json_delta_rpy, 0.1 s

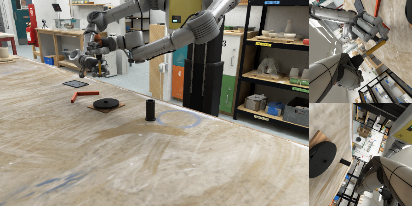R 621 -116 158, 58 79 -20, -80 60 7, 0, tips 19 46 122, 20 57 123, 7 48 70, -11 46 62. L 688 -111 276, 99 -2 -10, 2 100 9, 0, tips 22 -64 115, 22 -41 73, 6 -40 73, -10 -36 68. Base. Camera 1307 857 457, -69 -63 -35, -67 74 1

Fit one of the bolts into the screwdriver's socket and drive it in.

{"left": {"position": {"x": -0.1, "y": -0.1, "z": 2.1}}}
